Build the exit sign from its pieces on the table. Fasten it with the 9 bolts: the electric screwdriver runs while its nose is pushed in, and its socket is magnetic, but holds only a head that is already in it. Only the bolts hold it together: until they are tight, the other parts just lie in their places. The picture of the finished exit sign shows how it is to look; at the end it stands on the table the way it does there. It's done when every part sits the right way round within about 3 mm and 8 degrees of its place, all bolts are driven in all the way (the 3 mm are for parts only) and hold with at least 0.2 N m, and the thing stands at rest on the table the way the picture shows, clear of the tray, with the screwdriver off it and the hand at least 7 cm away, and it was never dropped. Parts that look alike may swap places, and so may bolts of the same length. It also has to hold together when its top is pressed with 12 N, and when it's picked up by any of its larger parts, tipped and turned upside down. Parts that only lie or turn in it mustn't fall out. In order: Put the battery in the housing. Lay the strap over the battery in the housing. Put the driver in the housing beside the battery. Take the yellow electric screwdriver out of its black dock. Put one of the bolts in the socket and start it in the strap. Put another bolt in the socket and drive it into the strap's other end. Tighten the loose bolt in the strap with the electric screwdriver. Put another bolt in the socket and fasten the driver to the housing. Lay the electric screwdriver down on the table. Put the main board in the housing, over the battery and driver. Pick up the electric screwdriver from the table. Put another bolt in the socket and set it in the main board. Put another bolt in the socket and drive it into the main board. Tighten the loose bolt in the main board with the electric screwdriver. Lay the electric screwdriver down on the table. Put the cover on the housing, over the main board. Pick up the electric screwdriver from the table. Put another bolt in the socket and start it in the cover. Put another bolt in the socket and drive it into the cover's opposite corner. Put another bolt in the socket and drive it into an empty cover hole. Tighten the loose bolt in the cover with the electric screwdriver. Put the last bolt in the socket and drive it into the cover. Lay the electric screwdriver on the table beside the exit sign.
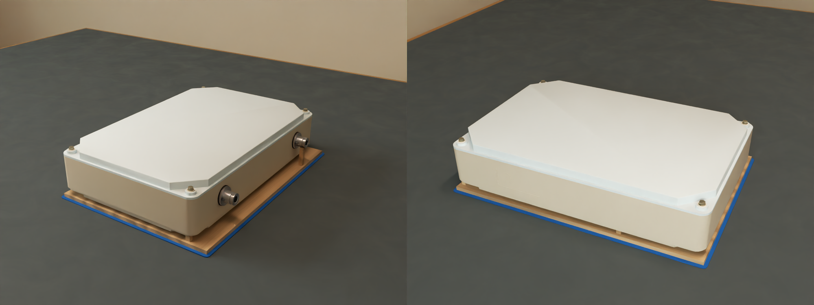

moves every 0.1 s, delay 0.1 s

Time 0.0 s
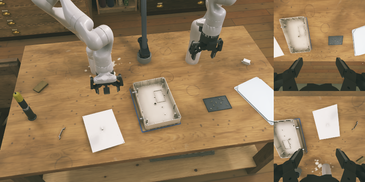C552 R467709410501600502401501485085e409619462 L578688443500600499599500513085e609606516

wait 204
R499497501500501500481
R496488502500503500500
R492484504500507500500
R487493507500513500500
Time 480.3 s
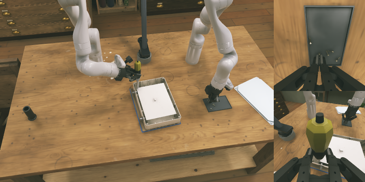C552 R501733459572558539548499412032e435616461 L610777444496600498518498402002e587626470

hold
hold
hold
hold
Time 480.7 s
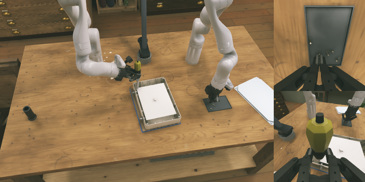C552 R501733459572558539548499412032e435616461 L610777444496600498518498402002e587626470

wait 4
R500500501
R501498501
R501498501
hold
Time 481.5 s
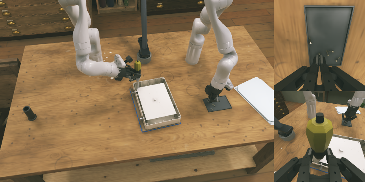C552 R501733459572558539548499412032e435616461 L610777444496600498518498402002e587626470

hold
hold
hold
R500499500501500499500
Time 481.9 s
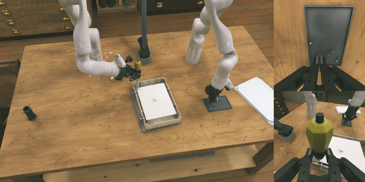C552 R501733459571559539548499412032e435616462 L610777444496600498518498402002e587626470

hold
hold
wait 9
R500498500 L500498500500501500500
R500495501 L499489501500503501500
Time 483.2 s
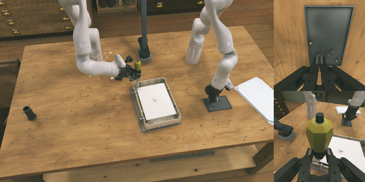C552 R501733459571558539548499412032e435616462 L610777444496600498518498402002e587626470

R500489500 L498481501500506502500
R502475499 L498480500499511504500
R508467494500501499500 L498484500498516505500
R525477490501503497500 L498487499497518506500
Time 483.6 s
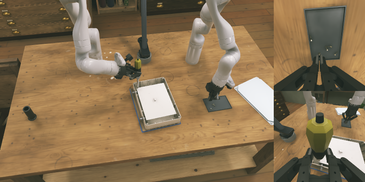C552 R501728459572557539548499412032e435614466 L609771444493600498509498400002e589622475

R542492486502505495500 L497490499497518506500
R551500485503505494500 L497491499497518506500
R552501484502506494500 L497491500497518506500
R551504484502507494500 L497491500496518506500
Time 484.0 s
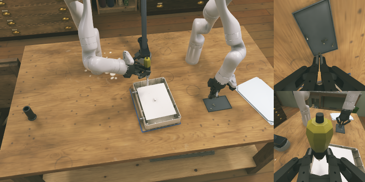C552 R516722454577553536543499410032e439614465 L609766444484599496482494402002e597619479

R551505483501507494500 L497492499495518506500
R552504483501507494500 L497493499495517506500
R553502482501507494500 L496493499495517506500
R552502482501506494500 L496492499494517506500
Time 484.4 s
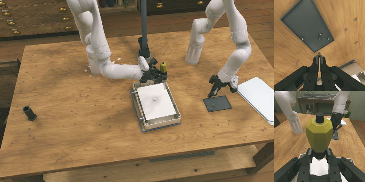C552 R538724447584545531535498406032e447621455 L607762444475597496458485411002e605617482

R549502483501506494500 L495492499494517506500
R544502485501506494500 L495493499493517505500
R538503489501505495500 L495495499493517505500
R526506492500504497500 L495496500493517506500
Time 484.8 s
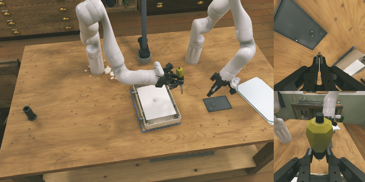C552 R559725440589537525528498404032e456628446 L606759443466594495438474426002e611617485

R515508496500503498500 L494496500493517506500
R506508498 L493496500492516505500
R502506500 L492496499491516505500
R501503499 L493497499491516505500
